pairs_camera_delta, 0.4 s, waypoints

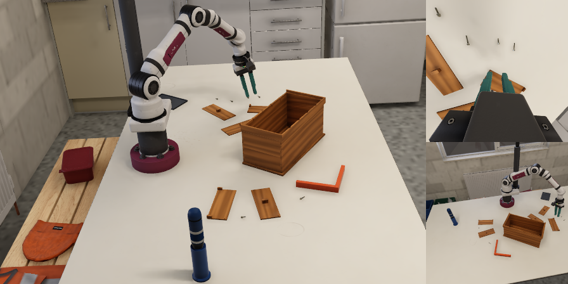R 155 -202 2196, 27 81 52, 93 -36 8, 22. Camera 975, -8 -87 -49

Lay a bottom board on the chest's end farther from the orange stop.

position x=-6 y=+22 z=-7 rotation rx=+1.9 ry=+18.2 rz=+23.4
